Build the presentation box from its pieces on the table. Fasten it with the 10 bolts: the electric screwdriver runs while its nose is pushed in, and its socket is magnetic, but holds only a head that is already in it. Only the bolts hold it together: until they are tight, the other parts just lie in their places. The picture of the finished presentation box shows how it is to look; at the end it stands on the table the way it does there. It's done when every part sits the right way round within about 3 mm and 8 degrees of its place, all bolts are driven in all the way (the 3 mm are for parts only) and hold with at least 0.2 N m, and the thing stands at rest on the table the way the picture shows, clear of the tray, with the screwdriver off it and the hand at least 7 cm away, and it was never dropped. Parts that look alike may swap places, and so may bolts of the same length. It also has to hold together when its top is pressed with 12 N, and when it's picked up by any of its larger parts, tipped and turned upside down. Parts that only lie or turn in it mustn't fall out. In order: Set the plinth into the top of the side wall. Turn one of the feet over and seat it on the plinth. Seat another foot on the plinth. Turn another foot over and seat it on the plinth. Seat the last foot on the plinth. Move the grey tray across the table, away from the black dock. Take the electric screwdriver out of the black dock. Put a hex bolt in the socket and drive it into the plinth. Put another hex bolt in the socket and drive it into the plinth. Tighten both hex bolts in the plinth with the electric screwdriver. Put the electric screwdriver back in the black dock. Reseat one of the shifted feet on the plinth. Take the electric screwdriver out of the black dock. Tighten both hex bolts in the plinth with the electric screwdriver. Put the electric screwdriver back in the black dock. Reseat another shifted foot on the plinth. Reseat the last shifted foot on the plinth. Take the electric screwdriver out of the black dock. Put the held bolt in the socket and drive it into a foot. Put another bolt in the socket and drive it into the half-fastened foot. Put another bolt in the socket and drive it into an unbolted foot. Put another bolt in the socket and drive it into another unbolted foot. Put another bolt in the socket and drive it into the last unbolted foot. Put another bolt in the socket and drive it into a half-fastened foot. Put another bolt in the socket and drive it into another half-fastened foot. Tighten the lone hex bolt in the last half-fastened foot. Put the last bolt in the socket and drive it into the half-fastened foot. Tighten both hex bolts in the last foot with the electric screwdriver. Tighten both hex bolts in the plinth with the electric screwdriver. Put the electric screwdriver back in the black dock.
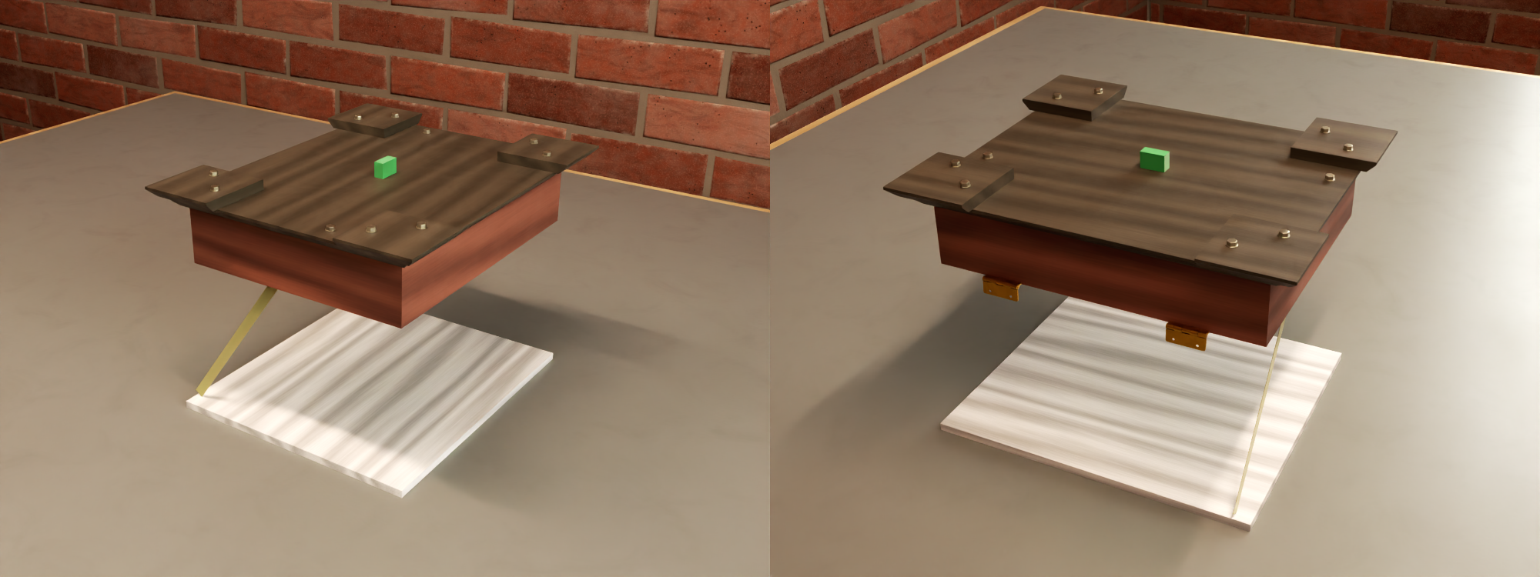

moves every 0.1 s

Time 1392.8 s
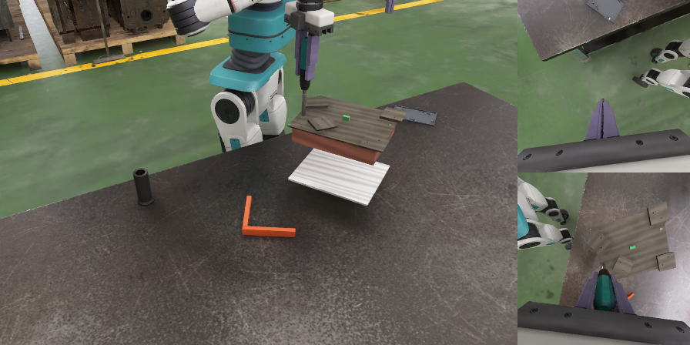C537 R530628523499600500552501414028e460585514 L626640698500600501404500472002e584592756

R501500502500527499500
R502500501500509499500
hold
hold
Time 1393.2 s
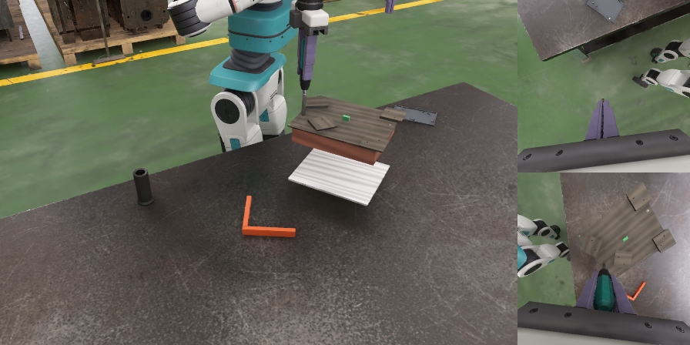C537 R530628523499600500529500404028e461585514 L626640698500600501404500472002e584592756

R501500500
hold
hold
hold
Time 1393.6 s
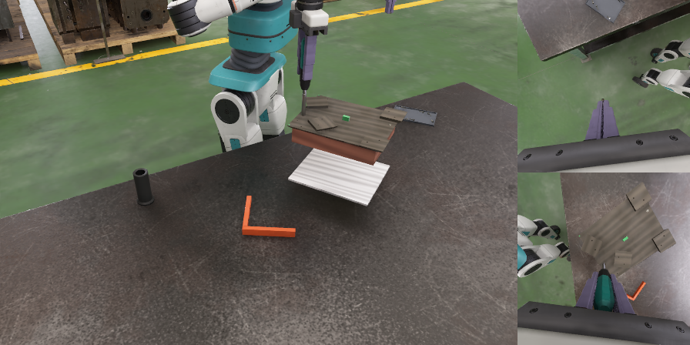C537 R530628523499600500529500404028e460585514 L626640698500600501404500472002e584592756

hold
hold
hold
R501500501
